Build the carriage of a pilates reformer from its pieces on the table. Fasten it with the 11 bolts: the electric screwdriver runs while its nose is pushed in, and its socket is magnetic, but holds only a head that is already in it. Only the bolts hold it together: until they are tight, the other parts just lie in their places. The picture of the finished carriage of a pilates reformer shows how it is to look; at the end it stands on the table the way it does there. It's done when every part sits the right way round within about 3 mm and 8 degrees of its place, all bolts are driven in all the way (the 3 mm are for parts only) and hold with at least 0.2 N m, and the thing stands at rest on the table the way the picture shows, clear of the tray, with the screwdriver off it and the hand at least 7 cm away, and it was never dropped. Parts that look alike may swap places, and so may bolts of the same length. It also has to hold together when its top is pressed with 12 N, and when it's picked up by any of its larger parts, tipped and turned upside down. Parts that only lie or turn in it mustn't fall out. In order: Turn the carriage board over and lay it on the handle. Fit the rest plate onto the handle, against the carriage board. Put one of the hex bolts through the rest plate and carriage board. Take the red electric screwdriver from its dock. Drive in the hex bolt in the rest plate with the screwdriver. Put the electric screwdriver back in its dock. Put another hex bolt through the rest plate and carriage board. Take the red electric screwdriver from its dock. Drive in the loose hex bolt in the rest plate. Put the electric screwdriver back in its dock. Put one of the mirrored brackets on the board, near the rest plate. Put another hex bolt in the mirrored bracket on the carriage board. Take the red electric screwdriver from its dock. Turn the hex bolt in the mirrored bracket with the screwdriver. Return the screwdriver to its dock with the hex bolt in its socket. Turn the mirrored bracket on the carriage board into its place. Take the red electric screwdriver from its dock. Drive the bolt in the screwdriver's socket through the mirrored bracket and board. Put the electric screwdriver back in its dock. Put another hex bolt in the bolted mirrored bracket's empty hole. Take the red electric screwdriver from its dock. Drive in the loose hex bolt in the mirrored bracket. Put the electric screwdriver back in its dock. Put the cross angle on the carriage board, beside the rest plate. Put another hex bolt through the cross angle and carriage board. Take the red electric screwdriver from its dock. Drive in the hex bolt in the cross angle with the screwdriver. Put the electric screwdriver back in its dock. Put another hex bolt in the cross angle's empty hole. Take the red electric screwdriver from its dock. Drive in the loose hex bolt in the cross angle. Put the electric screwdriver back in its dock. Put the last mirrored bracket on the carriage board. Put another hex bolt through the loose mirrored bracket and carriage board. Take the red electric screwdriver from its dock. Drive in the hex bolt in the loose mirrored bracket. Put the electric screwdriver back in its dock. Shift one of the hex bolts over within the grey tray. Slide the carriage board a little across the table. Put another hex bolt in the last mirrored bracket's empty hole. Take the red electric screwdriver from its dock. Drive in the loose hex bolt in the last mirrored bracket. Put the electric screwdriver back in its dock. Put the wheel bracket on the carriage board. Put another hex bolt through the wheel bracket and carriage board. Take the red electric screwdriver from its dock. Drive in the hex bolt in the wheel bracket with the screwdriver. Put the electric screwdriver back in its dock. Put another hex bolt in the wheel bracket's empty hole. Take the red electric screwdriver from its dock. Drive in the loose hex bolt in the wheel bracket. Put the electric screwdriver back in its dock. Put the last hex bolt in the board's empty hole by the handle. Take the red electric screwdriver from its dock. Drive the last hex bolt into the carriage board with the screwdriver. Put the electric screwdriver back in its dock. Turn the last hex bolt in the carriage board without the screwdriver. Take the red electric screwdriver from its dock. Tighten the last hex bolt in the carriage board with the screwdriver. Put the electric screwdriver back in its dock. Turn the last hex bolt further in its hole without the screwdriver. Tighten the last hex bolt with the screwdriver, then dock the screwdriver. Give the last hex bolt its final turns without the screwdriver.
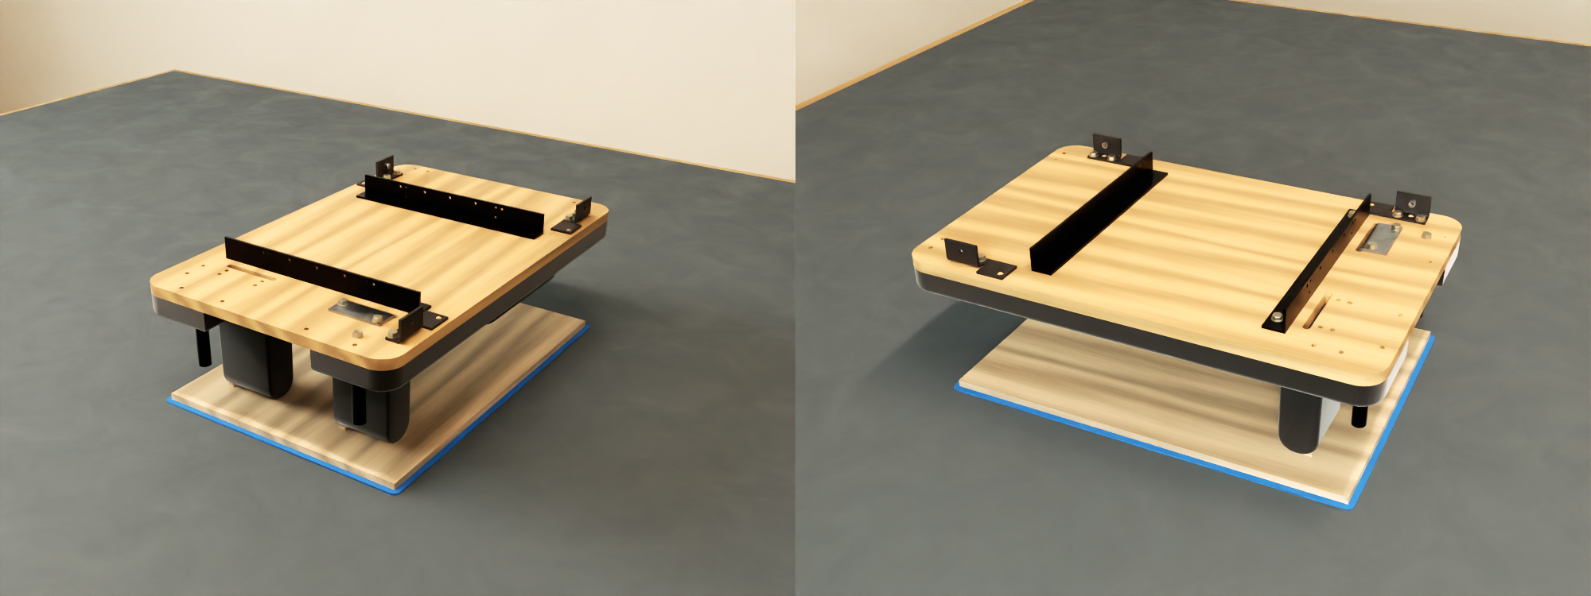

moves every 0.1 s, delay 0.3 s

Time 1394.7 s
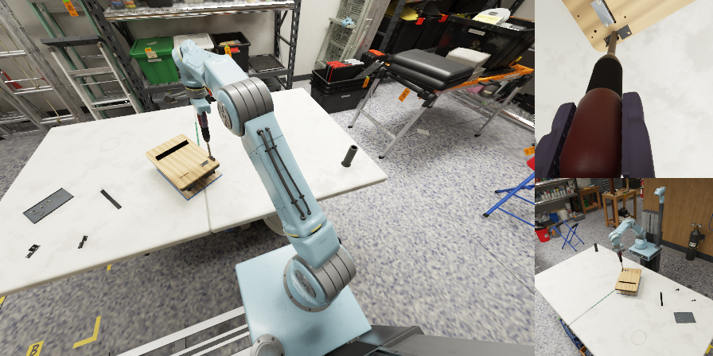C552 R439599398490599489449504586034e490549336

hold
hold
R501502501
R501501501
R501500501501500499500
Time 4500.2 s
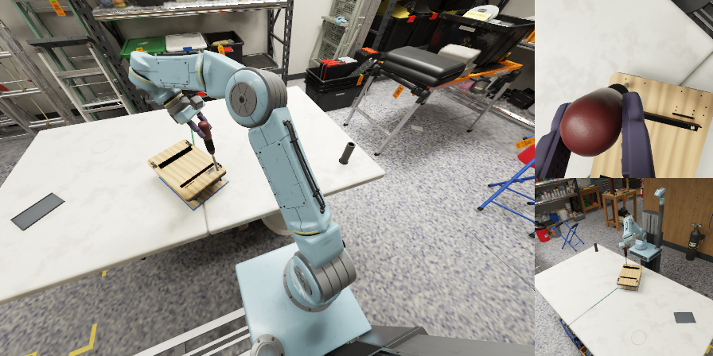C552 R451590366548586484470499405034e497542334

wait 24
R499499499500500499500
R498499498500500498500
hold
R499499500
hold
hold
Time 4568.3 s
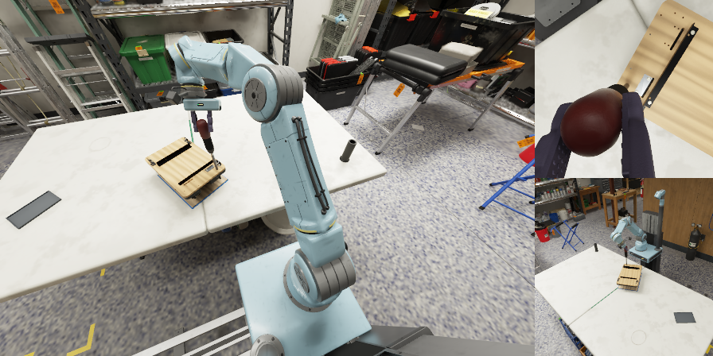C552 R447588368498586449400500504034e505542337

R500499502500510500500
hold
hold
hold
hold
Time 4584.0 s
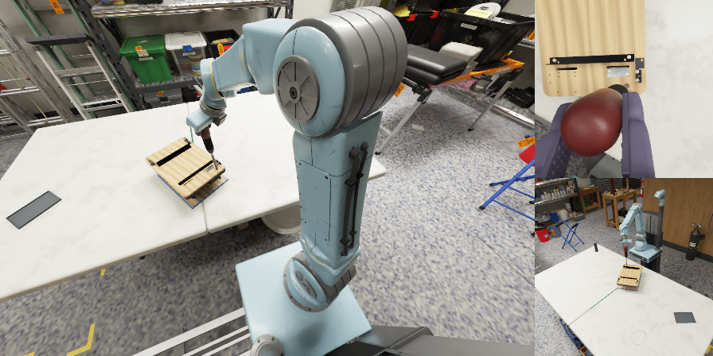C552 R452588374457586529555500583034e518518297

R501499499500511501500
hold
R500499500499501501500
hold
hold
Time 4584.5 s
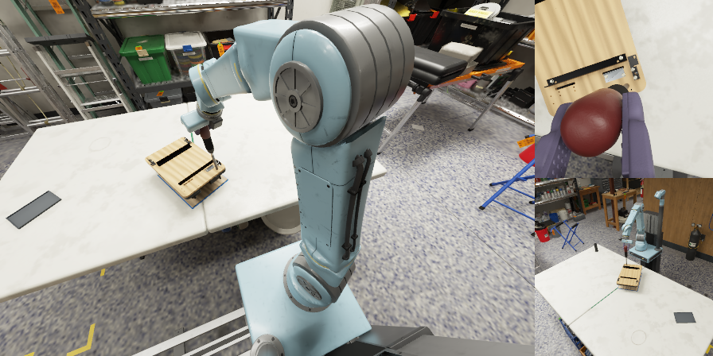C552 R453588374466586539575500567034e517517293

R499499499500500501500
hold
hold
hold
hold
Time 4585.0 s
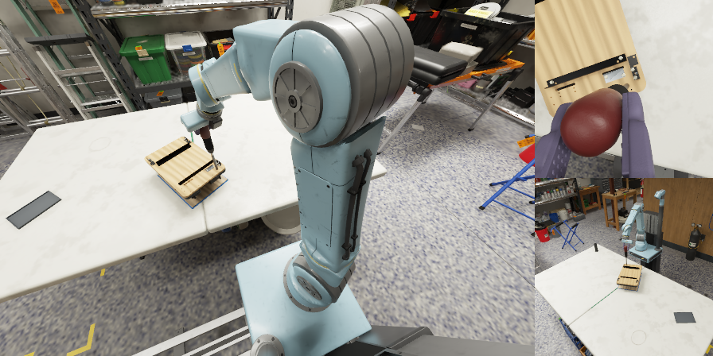C552 R453588374466586539575500566034e517517293

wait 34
R499499500500499501500
R499498500499497501500
R500497500499496501500
R500496499500497501500
R500495499
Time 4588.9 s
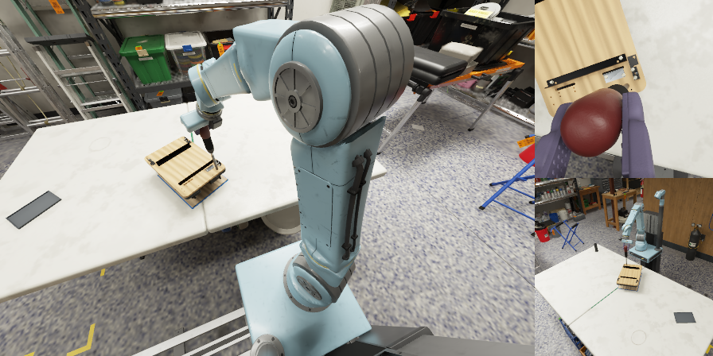C552 R453588374466586539574500567034e517517293

R500496500
R500497500
R500497500
hold
hold
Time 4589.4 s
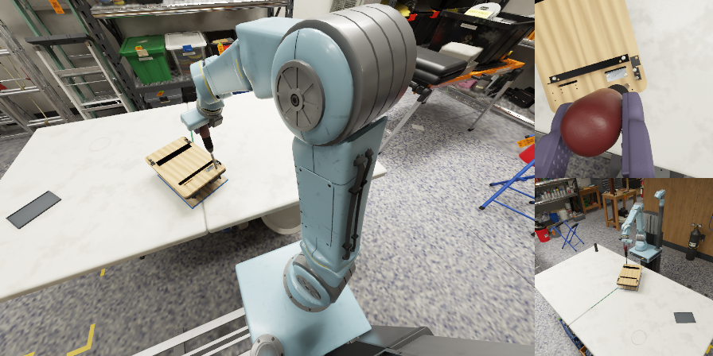C552 R453586374464586537572500570034e518517293

hold
hold
hold
hold
hold
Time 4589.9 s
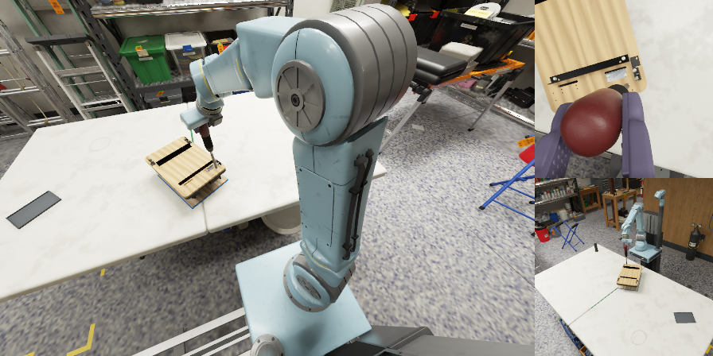C552 R453586374464585537572500570034e518517293

hold
hold
hold
hold
hold
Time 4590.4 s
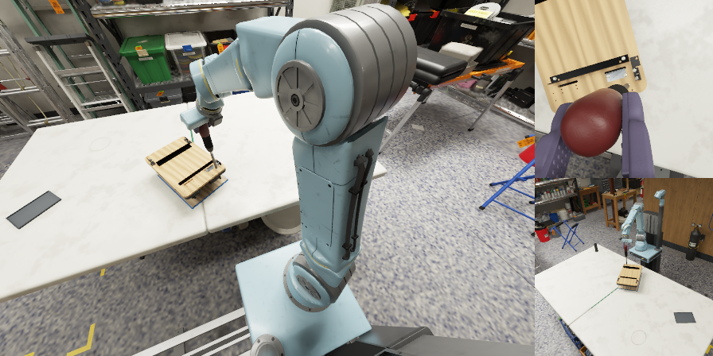C552 R453586374464585537572500570034e518517293

hold
hold
hold
hold
hold
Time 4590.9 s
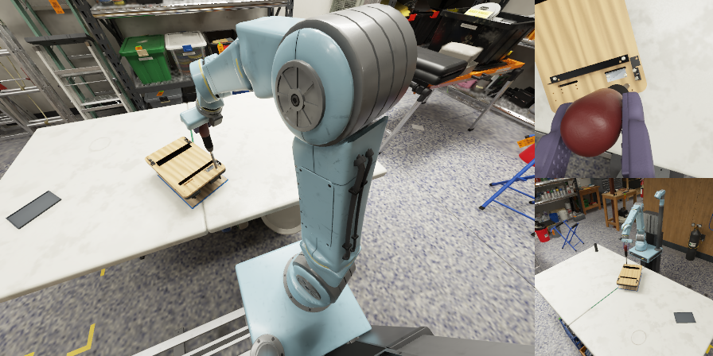C552 R453586374464585537572500570034e518517293

hold
hold
hold
hold
hold
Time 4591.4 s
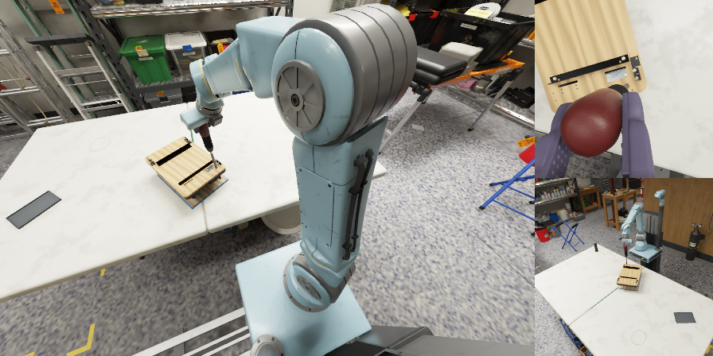C552 R453586374464585537572500570034e518517293

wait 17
R500498500
R500492500
R501486501
R505484507
R510486516500499500500
R517492525
R523497533500498501500
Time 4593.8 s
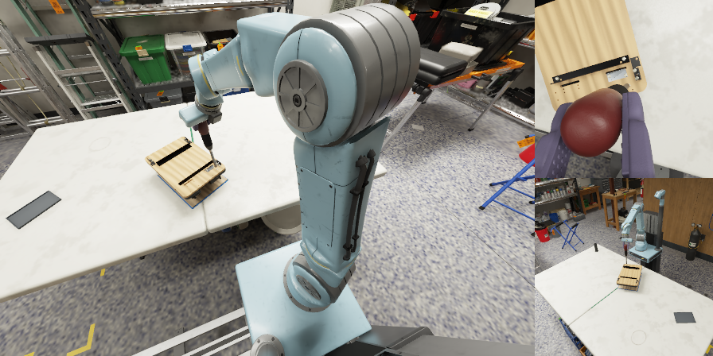C552 R453583374464586537571500570034e518517292

R525501538
R525501540500498500500
R526500540
R527499539501498500500
R527499539
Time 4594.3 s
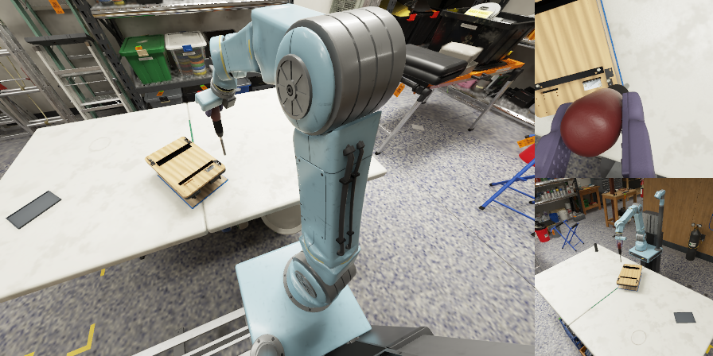C552 R463579388462585536570501572034e518518299

R528499540500499500500e506512532
R527499539500498500500
R526499537
R522499531501499500500
R518499524501499500500
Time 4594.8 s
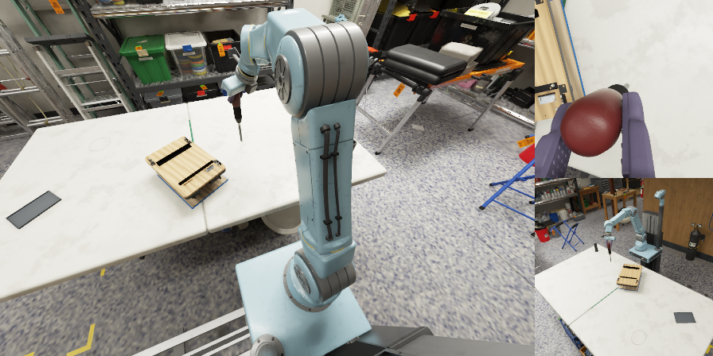C552 R478579410462586535567500574034e519524315

R513499517
R508501513500499500500
R504500508
R503499505
hold
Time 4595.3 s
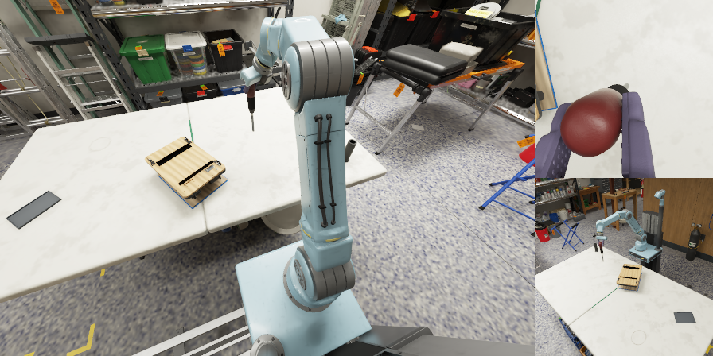C552 R489579426461585535565499576034e522530328

hold
hold
R500499500
hold
hold
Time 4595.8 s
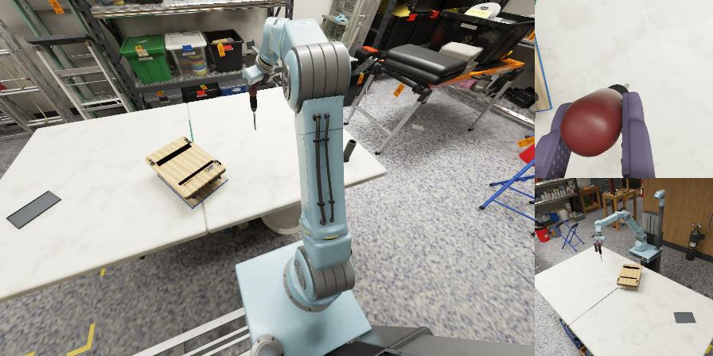C552 R490580429461585534565499576034e522532331

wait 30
R497499496
R493499490500499500500
R488499483500497500500
R484499477500496500500
R479500469499495500500
R473499463499494500500
R471499460499494499500
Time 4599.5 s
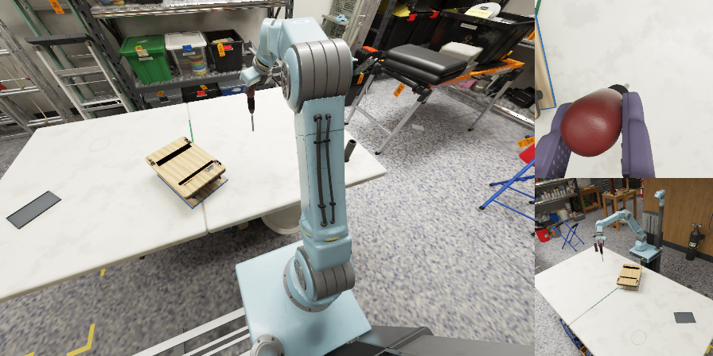C552 R487580425460585534563499577034e521530327

R471500461500494499500
R470500461500494500500
R470499463499494500500
R469499463499494500500
R470499462500494500500
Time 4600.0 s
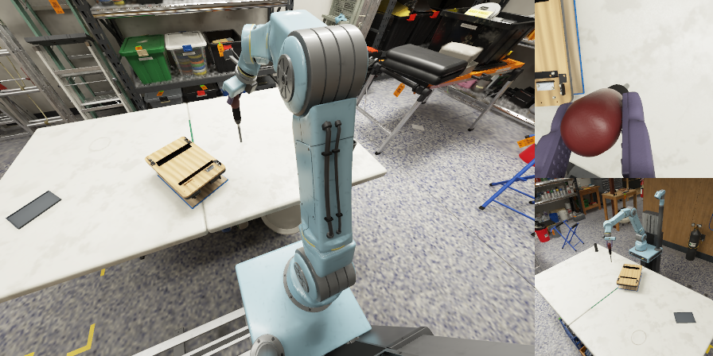C552 R473580405458586529555499584034e519523314

R472499462500494500500
R472499463499493500500
R471499463499493500500
R471498463500494501500
R471498462500494501500
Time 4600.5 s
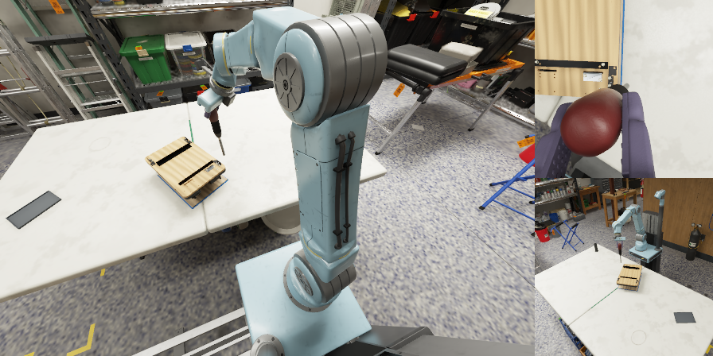C552 R456580385455586524545499589034e518520303

R469498460499494500500
R469499460500494500500
R470499461500494501500
R472499461500494501500
R473500461500494501500
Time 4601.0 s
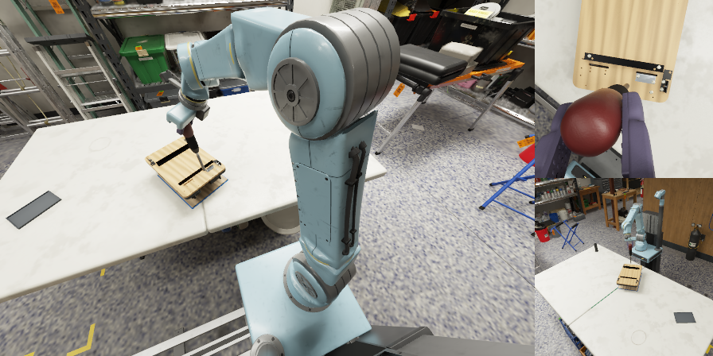C552 R440580364452586518534500594034e516518296

R477500464500494501500
R480499470500495500500
R485499479500496500500
R489499485499497501500
R493498491
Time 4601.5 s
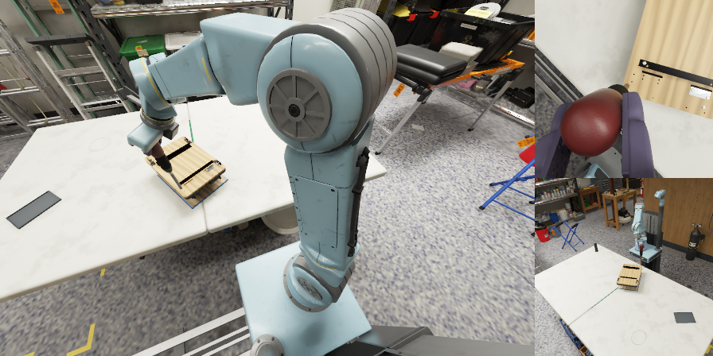C552 R424580343449585513523499597034e514517291

R495498494500499500500
R496499496
R498500497
hold
hold
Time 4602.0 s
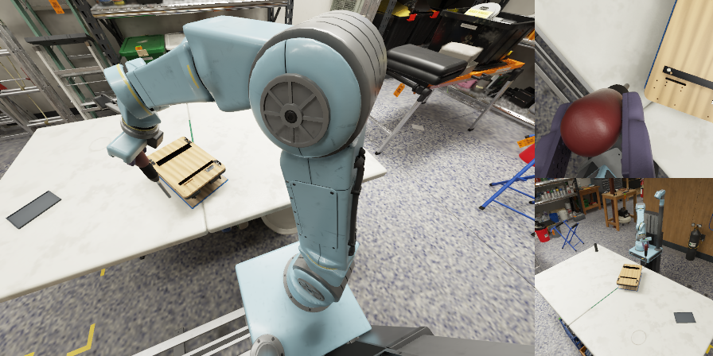C552 R418580336449585510519500598034e512518290

hold
R500499500
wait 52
R501499501500498500500
R502499502501495498500
R504499504502490496500
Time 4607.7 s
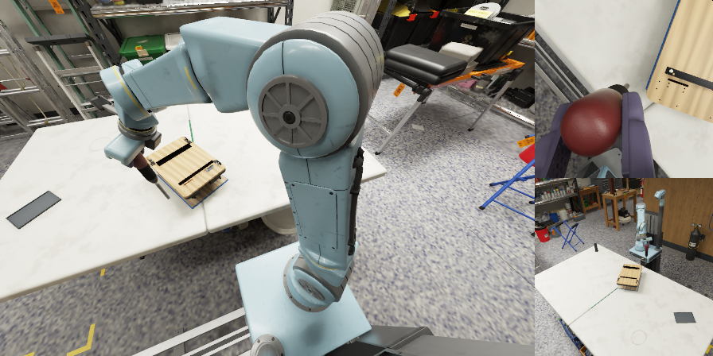C552 R418580335449585510519500598034e512518290

R505500506502485494500
R507500510502481493500
R507500511502477492500
R508500511502474493500
R508500512501472493500
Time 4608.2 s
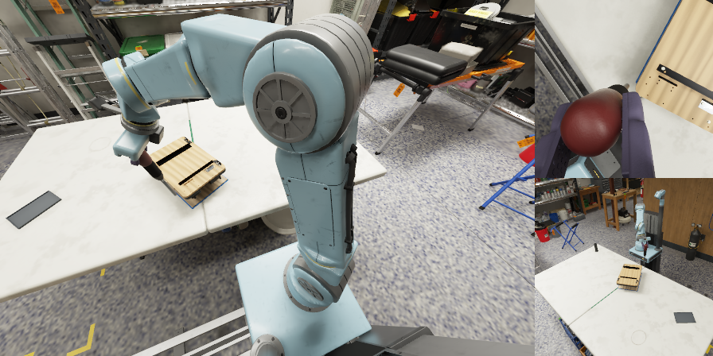C552 R419580337454589503500496600034e511518292

R509499513500472494500e492509525
R508500513499473495500
R508500514499472496500
R508500513498472497500
R509499512497472498500
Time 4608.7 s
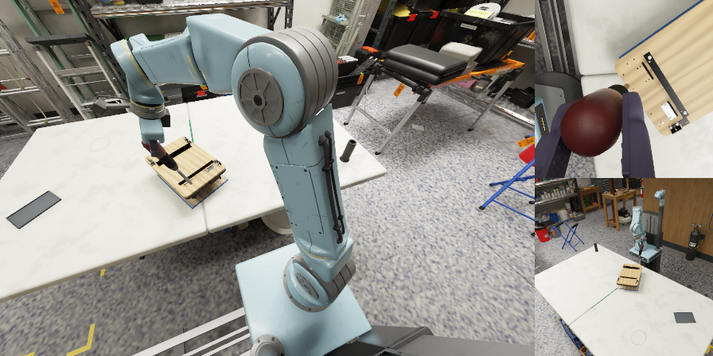C552 R424580343468594486451496587034e507522303

R509500511495472499500
R508500510495472499500
R508499511495472500500
R508498510496472502500
R508498511496472503500
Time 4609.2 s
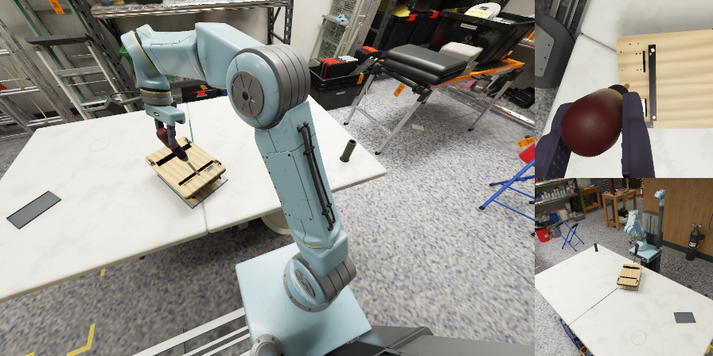C552 R429580350484593468413503550034e502529316

R509499510497472503500
R509500509498472503500
R510499507500472503500
R509500507501472503500
R509500507501472503500
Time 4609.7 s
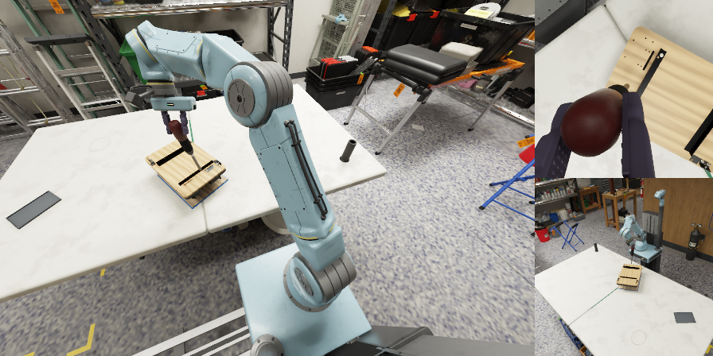C552 R434580356501591458400500498034e498537327

R509500508502472503500
R510499507503472502500
R510499506504472501500
R510500505505472501500
R510500505504472500500
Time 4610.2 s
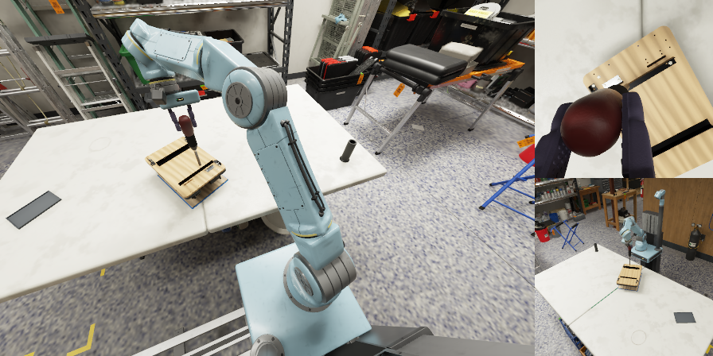C552 R439580360517592465415495447034e496541331

R510499505503472498500
R509499505502472497500
R509498505502472496500e503495495
R509498506501473495500
R509498506500473494500
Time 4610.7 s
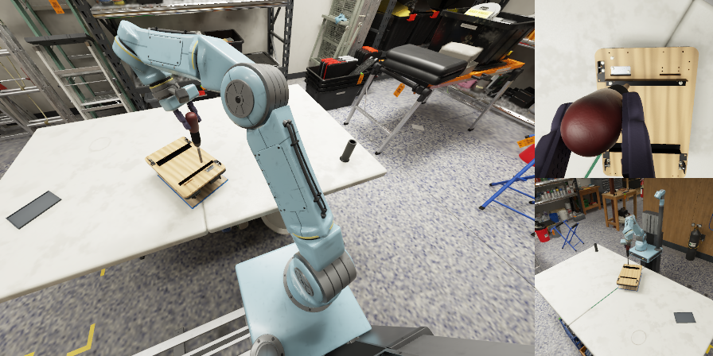C552 R445580363532594484454501411034e497538328

R508498505500473493500
R507498504499475493500
R506499503498479493500
R506502503499484494500
R504506501500490496500
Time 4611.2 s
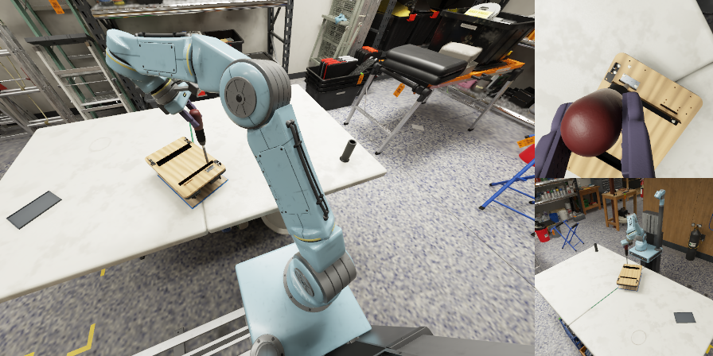C552 R449580366545589505505503400034e497536324

R503509501500495498500
R501508501
R500506500
hold
R500501500
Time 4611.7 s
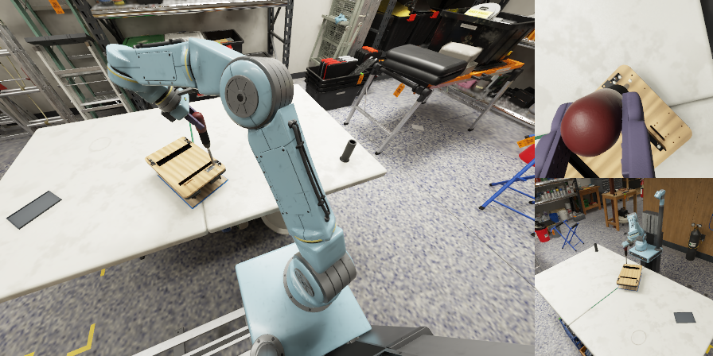C552 R452583367550585513527500404034e498534322

R500500500
hold
hold
hold
hold
hold
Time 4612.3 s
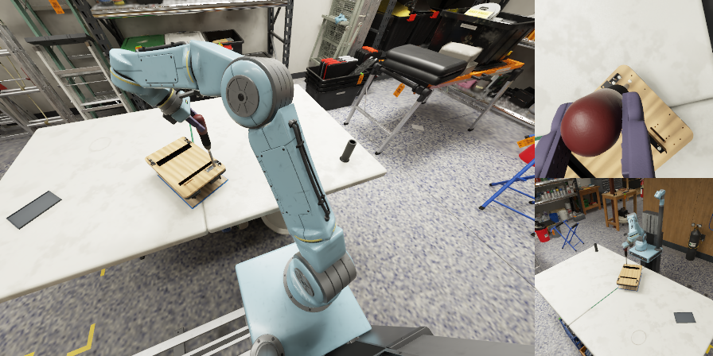C552 R452584367550586513526500404034e498534323

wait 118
R502500499
R506501497
R506502496
R504503497
R501503498
R500502500
hold
R500500500
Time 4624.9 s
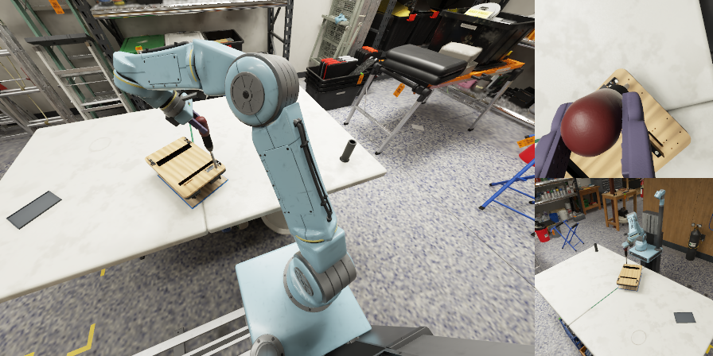C552 R454586366550586513526500404034e500533322

hold
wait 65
R500499501
R500499502
hold
hold
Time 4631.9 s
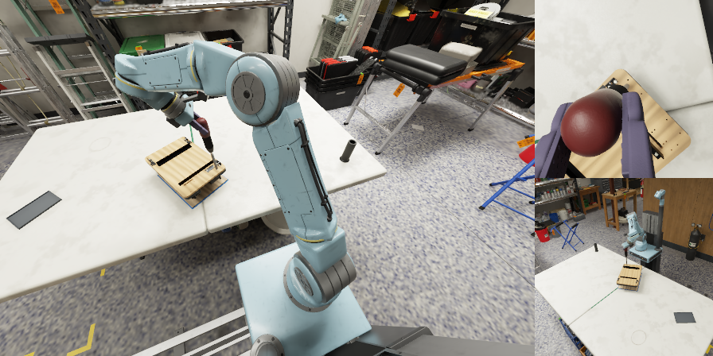C552 R454586366550586513526500404034e500533322

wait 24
R500501500
R500505500e501507502
R500506500
hold
hold
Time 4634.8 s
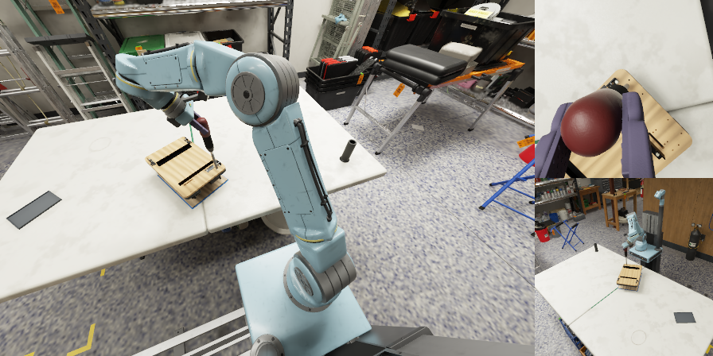C552 R454586366550586513526500404034e500533323

hold
hold
hold
hold
hold
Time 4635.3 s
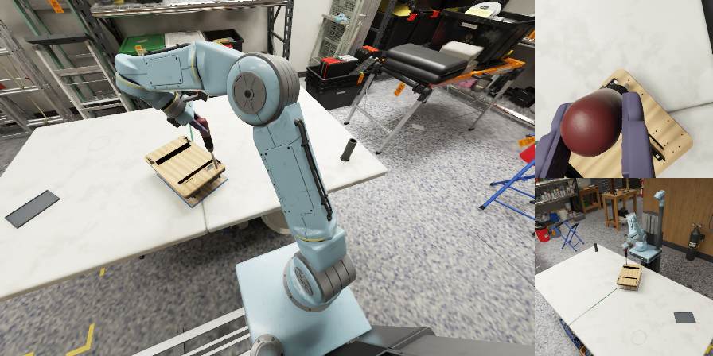C552 R454586366550586513526500404034e501534323

hold
hold
hold
hold
hold
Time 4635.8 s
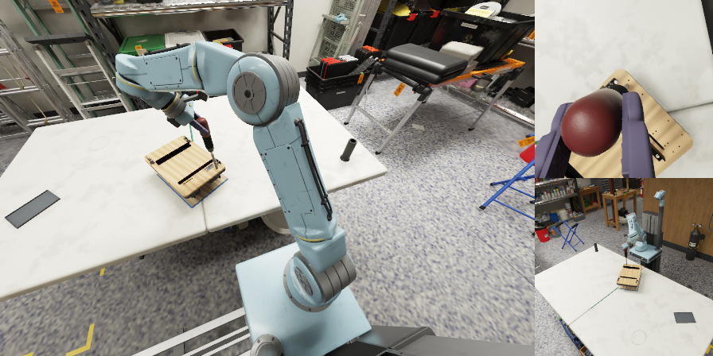C552 R454586366550586513526499404034e501534323

hold
hold
hold
hold
hold
